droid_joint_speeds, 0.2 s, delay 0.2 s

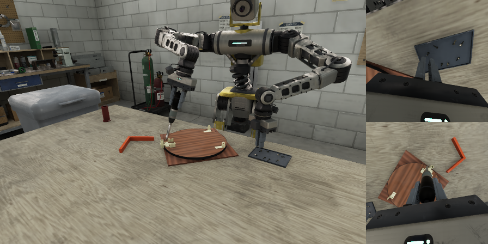R joints 99 21 -107 81 -96 83 -120, 542 -134 215, 20 -23 -95, -2 -97 23, 31. L joints 65 45 -91 99 -111 74 -159, 417 195 43, 0 0 -100, 59 80 0, 9. Torso joints 438. Base. Camera 1280 328 481, -80 -47 -37, -49 87 -4

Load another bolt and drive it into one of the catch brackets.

[-0.01, 0.01, -0.01, 0.01, -0.01, -0.01, 0.01, 0.81, -0.02, -0.02, -0.01, -0.04, -0.02, -0.03, -0.01, 0.91, 0.000, 0.000, 0.000, 0.00]
